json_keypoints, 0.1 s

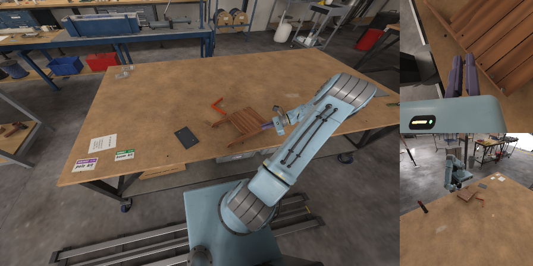R 429 -288 88, 21 80 -57, 97 -26 0, 6. Base. Camera 13 170 675, 60 -12 -79, -20 -98 0
{"arm": {"points": [403.9, -383.8, 156.1, 417.0, -284.8, 88.3, 442.0, -291.5, 88.2]}, "base": [0.0, 0.0, 0.000]}

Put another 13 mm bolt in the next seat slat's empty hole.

{"arm": {"points": [411.9, -384.4, 155.1, 427.8, -286.2, 87.3, 447.3, -291.4, 87.2]}}
